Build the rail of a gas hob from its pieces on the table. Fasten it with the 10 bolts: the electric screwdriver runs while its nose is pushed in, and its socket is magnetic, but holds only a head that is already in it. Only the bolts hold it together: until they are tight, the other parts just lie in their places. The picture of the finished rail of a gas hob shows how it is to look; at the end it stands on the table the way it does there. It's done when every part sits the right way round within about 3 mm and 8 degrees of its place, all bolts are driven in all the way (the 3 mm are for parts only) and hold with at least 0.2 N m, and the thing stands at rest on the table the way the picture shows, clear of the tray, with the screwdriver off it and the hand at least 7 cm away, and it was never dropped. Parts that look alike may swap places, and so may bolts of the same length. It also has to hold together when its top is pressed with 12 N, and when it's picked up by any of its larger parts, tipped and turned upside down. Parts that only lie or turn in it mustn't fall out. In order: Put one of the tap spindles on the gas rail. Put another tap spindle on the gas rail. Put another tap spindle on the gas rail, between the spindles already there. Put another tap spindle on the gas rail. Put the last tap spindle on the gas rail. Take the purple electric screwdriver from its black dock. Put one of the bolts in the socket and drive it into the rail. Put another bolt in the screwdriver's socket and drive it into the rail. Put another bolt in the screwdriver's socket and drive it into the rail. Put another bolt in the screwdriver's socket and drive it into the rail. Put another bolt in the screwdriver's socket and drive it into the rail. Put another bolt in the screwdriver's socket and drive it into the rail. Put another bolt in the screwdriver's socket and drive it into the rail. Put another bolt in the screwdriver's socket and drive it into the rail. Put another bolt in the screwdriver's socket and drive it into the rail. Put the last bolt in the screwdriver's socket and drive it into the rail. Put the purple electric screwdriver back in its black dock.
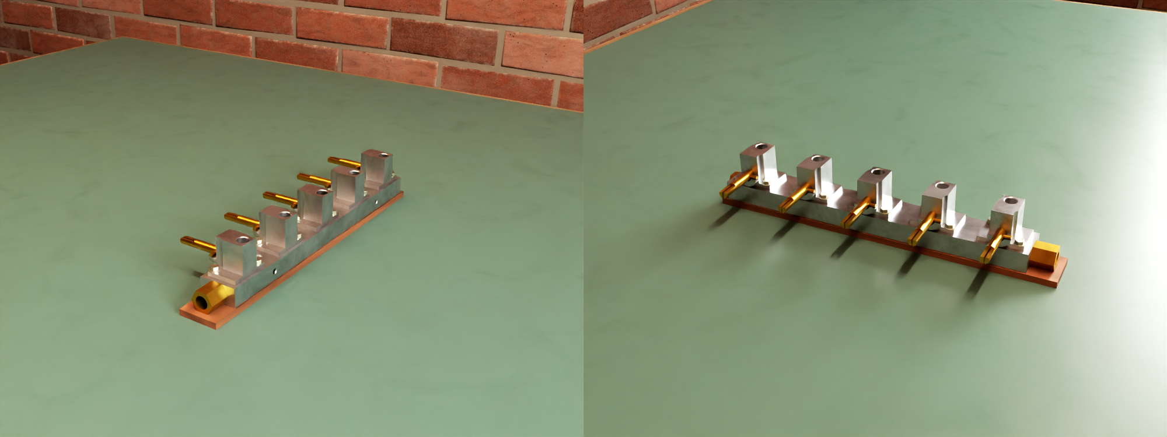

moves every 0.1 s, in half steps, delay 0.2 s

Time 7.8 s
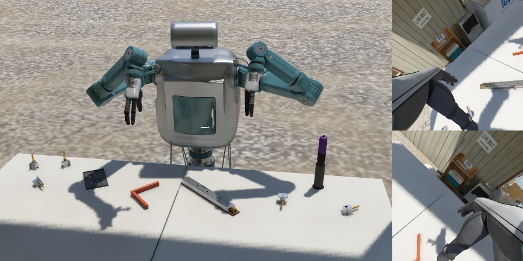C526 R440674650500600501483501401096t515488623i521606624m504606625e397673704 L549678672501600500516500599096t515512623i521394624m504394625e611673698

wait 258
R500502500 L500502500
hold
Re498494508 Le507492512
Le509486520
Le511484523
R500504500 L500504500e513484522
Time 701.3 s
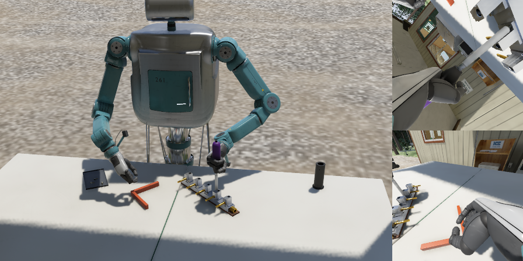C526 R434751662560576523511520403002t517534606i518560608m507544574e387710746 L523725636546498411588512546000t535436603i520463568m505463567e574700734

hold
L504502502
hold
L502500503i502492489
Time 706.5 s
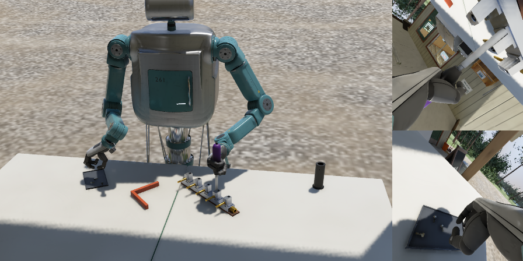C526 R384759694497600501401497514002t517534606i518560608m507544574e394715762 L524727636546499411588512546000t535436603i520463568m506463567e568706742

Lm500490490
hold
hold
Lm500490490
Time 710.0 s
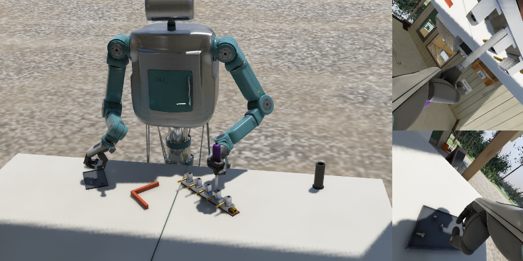C526 R384759694497600501401497514002t517534606i518560608m507544574e394715762 L524727636546499411588512546000t535436603i520463568m505463567e568706742

hold
hold
hold
hold
Lm501490490
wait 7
Li502492489
hold
hold
hold
hold
hold
hold
Lm500491489
hold
hold
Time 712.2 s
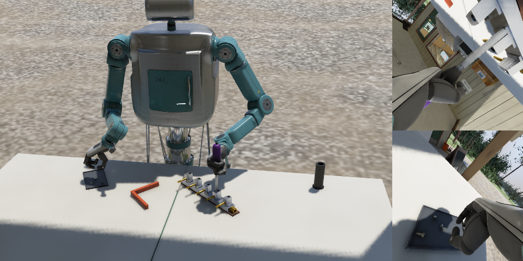C526 R384759694497600501401497514002t517534606i518560608m507544574e394715762 L524727636546499411588512546000t535436603i520463568m506463567e568706742

hold
Lm500490490
hold
hold
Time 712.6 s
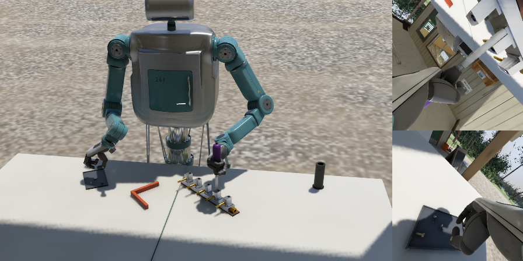C526 R384759694497600501401497514002t517534606i518560608m507544574e394715762 L524727636546499411588512546000t535436603i520463568m505463567e568705742

hold
hold
hold
hold
hold
Lm501490490
hold
hold
hold
hold
hold
hold
Li501492490
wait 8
Lm500490491
hold
R499504498500502500500
R498516492501512502500 L498502501
R499528487501522502500 L498496501500500500500
R499538487500522500500 L501492502
R499540491498516501500 L503488501
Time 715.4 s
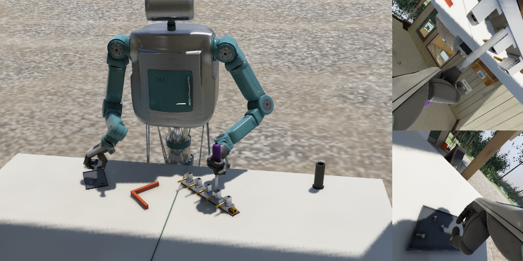C526 R384760694497600501402497518002t517534606i518560608m507544574e395715760 L523727636546499411588512546000t535436603i520463568m505463567e568706742

R500530496498510501500 L501484502
R500518496500506500500 L500482500
R501510497500504500500
R501506497 Lm500490490
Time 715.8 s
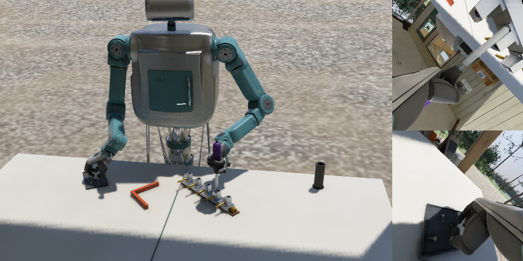C526 R383768692496600502405496530002t517534606i518560608m507544574e400715756 L524725636546498411588512546000t535436603i520463568m505463567e569705742

R500504500500502500500 L500498500i502492489
hold
hold
hold
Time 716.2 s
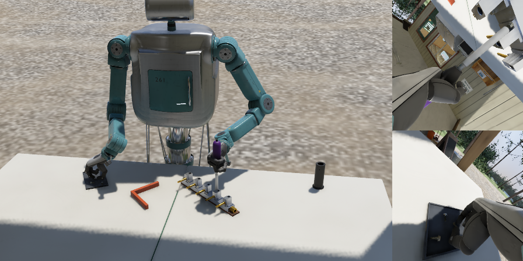C526 R384769691496600502406496533002t517534606i518560608m507544574e401715754 L524724636546498411588512546000t535436603i520463568m505463567e569705742

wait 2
R500502500 Li501492489m501490490
R500508500
R500510500
R500504500
hold
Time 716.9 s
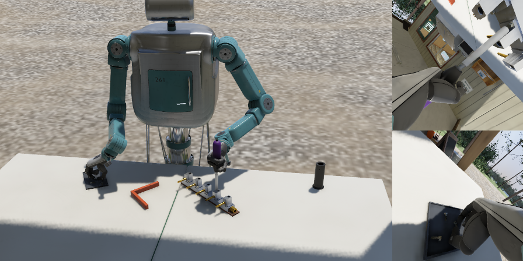C526 R384770691496600502406496533002t517534606i518560608m507544574e401715754 L524724636546498411588512546000t535436603i520463568m506463567e569705742

Rt501500501
hold
R498504501
Lm500491489
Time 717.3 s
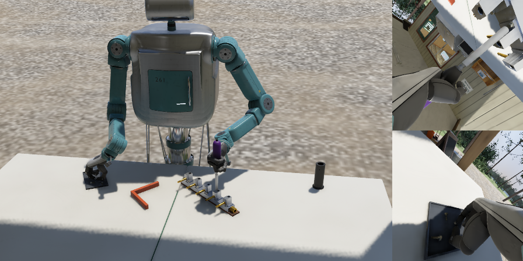C526 R384770691496600502406496533002t517535606i518560608m507544574e401715754 L524724636546498411588512546000t535436603i520463568m506463567e569705742

Rt500501499i500498499m500500499
Rt501503498i501496498m500500497
Rt501505498i501495498
Rm500500497 Lm500490490
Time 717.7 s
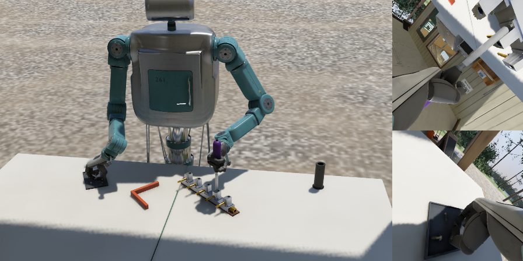C526 R384771691497600502406496533001t517536605i518559607m507544574e401715754 L524724636546498411588512546000t535436603i520463568m506463567e569705742

Ri500497499m500500497
R500502500t500502500m500500497
Ri500498500m500500497
R500504500t500503499i500497499m500500497
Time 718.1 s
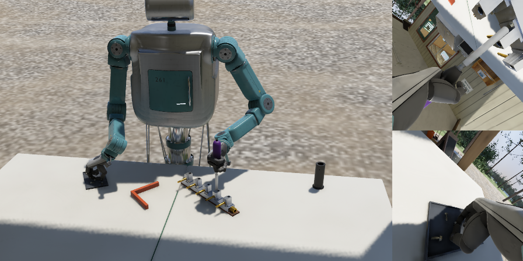C526 R383771691496600502406496533000t518539604i519555606m507544570e401715754 L524724636546498411588512546000t535436603i520463568m505463567e569705742

Rm500500497
Rm500500497
Rm500500497
Rm500501498
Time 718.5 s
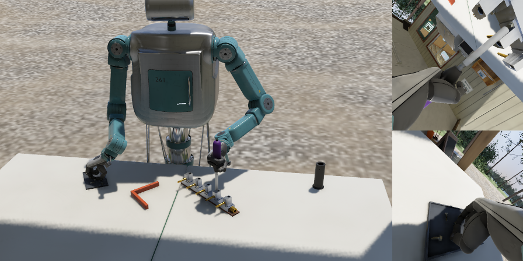C526 R383771691496600502406496533000t518540604i519554606m507544566e401715754 L524724636546498411588512546000t535436603i520463568m505463567e569705742

Rm500501498
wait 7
Lm500490491
hold
hold
hold
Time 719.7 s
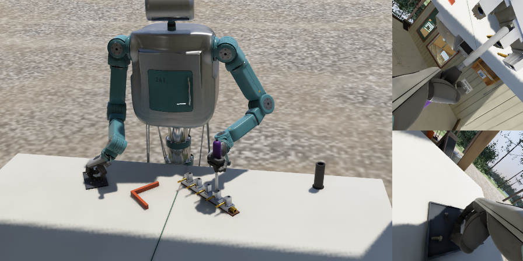C526 R383771691496600502406496533000t518540604i519555606m507545563e401715754 L524724636546498411588512546000t535436603i520463568m505463567e569705742

hold
hold
hold
hold
hold
hold
hold
hold
hold
hold
hold
Lm501490490
hold
hold
hold
Lm500490490
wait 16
L500498500
R502500499 L501490497
R502494499 L499480498502500503500
R500482500t500503499 L491472501504500507500
R501472502499498498500i501497499 L481470504505500513500
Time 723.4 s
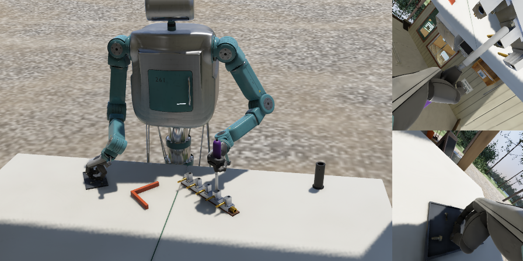C526 R383771691496600502406496533000t518540604i519555606m507545563e401715754 L524723636546498411588512546000t535436603i520463568m506463567e569705742

R510468497499492494500i501496499 L460484507510500524500
R520468491501484486500t500503499 L438504509512500537500m500490489
R534474480499472475500t500504499 L424520510515498545500
R545482474499462466500i500496498 L419530508515496549500
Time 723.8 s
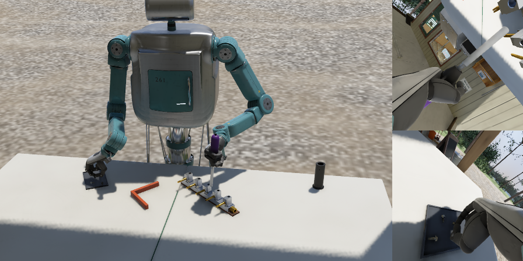C526 R385766691498600501405498530000t518540605i519554607m507545563e401715755 L519718637546507411586519546000t535436603i520463568m506463567e567706743

R549488469497456463500 L418534506516496551500
R548490467493452465500t500505498e470494501 L418536506516498551500
R550494463490450467500i501495498 L419534508517496553500m500490490
R553496464487448466500 L417532509515494554500e440512489
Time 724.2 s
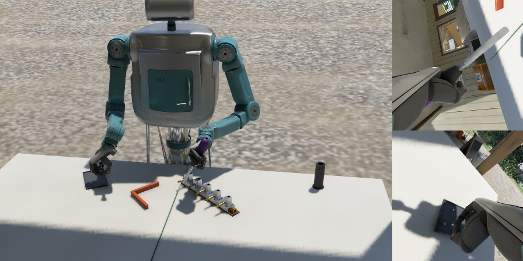C526 R394761685520598503402520505000t518540605i519554607m507545563e399715756 L502725638541531415574543552000t535436603i520463568m505463567e551713744

R554494466485450467500i501495497 L419530508513494550500e458506471
R553490469483450471500 L428526508512496544500e466502466
R552488467479450473500 L450518506509496532500e477500476
R554490466476448475500 L474512506506498518500
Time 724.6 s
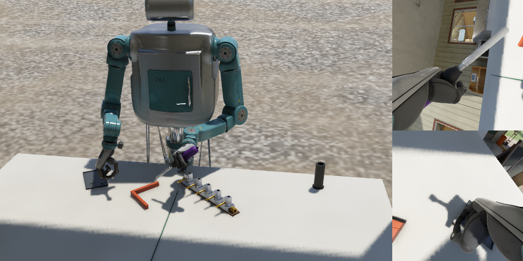C526 R407760678542591507415541467000t518540606i519554608m507545563e394714756 L484733640528553420552562560000t535436603i520463568m505463567e538716742

R557492467472450477500 L487506505505500509500e501498490
R555494468472452480500 L494502506503500505500
R552494467467452480500
R551492468464452482500
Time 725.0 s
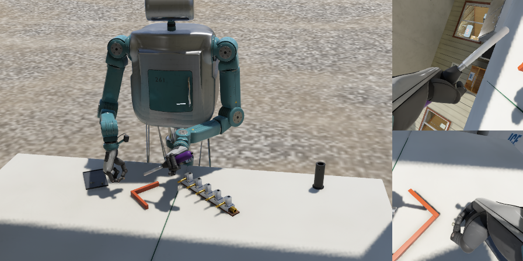C526 R419757671554583511443546432000t517540606i519554608m507545563e390713755 L477737641521561423540566563000t535436603i520463568m505463567e535716738

R550490471465458484500
R549488473469466486500
R542488480478478490500
R535490489488488495500
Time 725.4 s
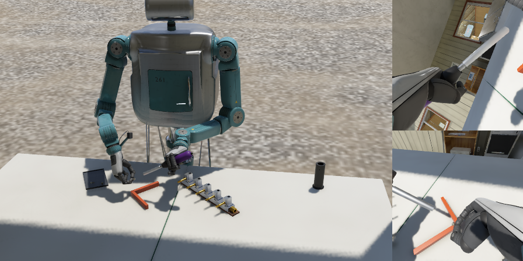C526 R431755664561579511477531408000t517540606i519554608m507545563e388712753 L476737642520561424539566564000t535436603i520463568m505463567e535716738

R524490493494494497500
R516494495496496498500
R508496498497498499500
R503498498
